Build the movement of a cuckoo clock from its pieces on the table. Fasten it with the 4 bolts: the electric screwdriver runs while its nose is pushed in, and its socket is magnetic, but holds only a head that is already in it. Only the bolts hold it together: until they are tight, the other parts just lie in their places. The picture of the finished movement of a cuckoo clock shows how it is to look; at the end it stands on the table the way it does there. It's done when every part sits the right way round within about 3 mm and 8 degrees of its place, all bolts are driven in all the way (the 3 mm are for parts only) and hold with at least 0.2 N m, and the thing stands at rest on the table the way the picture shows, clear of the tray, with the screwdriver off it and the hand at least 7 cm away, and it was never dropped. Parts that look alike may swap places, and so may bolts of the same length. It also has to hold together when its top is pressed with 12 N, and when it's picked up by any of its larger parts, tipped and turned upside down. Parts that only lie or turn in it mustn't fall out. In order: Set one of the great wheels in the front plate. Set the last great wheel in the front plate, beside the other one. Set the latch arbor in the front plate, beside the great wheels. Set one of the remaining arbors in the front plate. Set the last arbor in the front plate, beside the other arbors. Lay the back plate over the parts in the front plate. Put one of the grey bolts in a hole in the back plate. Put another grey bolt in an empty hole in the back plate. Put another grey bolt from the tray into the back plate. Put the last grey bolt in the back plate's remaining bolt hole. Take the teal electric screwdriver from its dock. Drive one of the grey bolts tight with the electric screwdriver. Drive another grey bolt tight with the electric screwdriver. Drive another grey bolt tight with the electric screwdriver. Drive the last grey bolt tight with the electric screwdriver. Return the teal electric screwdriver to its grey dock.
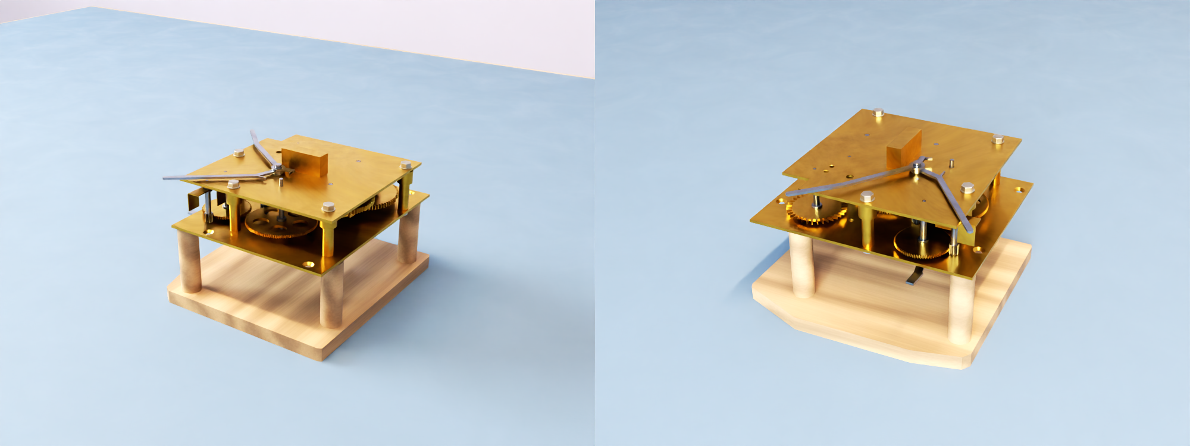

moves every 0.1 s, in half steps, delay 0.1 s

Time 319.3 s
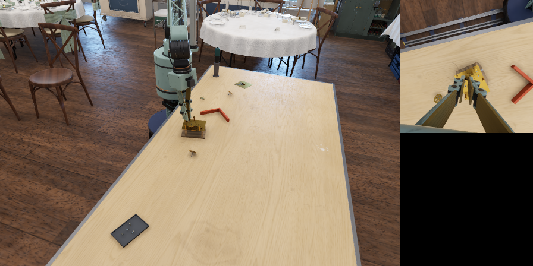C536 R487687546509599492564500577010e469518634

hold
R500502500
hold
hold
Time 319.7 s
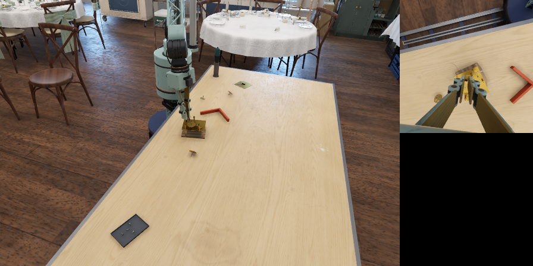C536 R486687546510599492564500577010e469518634

hold
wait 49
R500496500500498500540
R500486497498488501540
R502478493497476503540
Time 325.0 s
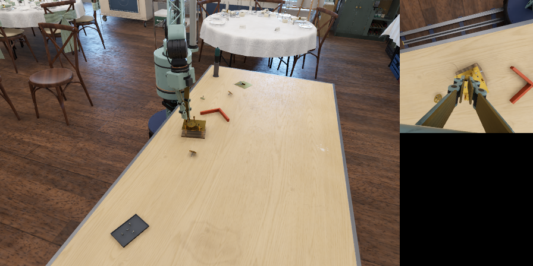C536 R486686545510599492561501579024e469517635

R505476488495462507529
R507478484494452508500
R509482482494444508500
R507486481494440508500
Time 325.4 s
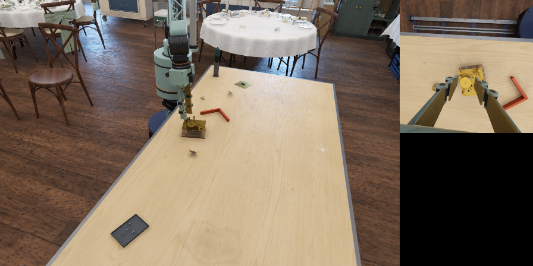C536 R487681543508599491530506595053e470516636

R509490480494438508500
R509492480494438508500
R509494480492438509500
R507496481492438509500
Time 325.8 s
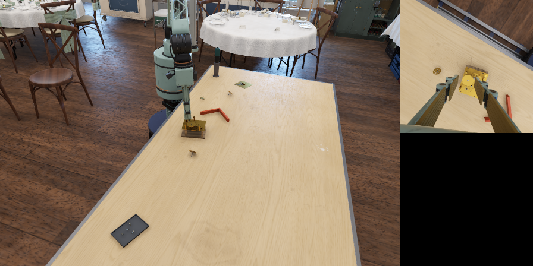C536 R489679538506599490482511598053e472518635

R506498482494440508500
R506498482495440509500
R507498481493438511500
R509498482493438511500
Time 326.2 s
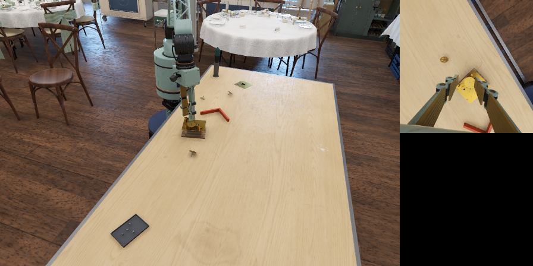C536 R490679534505599489438512578053e473519633

R507500484495438509500
R507498484495438509500
R506498482495438509500
R507500484495438509500
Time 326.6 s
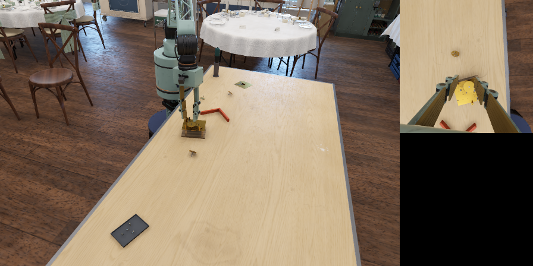C536 R491678530503599487409508540053e475521632

R507502484495440509500
R507500484496440511500
R506500485495438512500
R506502485496438511500
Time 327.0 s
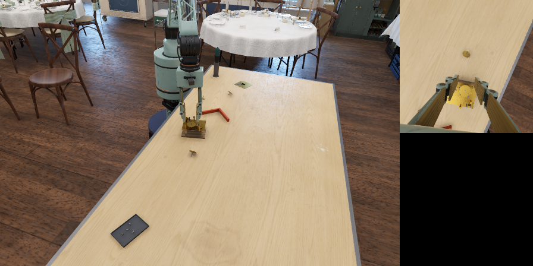C536 R492679526502599486400501493053e477523630

R507500484496438511500
R506502482496438511500
R506500485497440513500
R504502483497440513500
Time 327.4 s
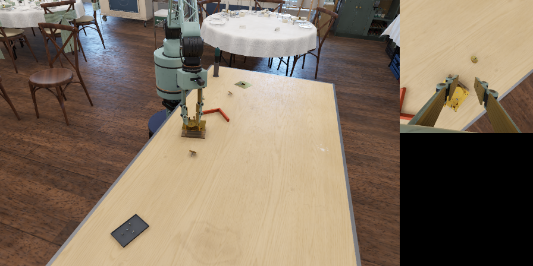C536 R493679522500599485415492448053e478525629

R509504482497438513500
R507504484497438513500
R507504484497440513500
R504504483499440511500
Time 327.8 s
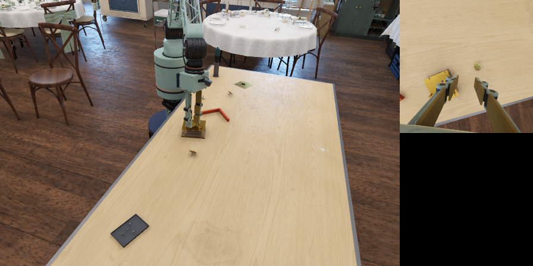C536 R495679518498599484449485415053e480527627

R504506483499438511500
R506508485499438514500
R507508484499438514500
R507510484500438513500
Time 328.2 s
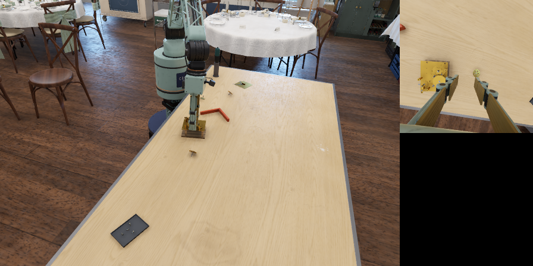C536 R497681514497599483495483402053e482530625

R506512485500440513500
R507514486500440513500
R505516488499438514500
R504520489500438513500
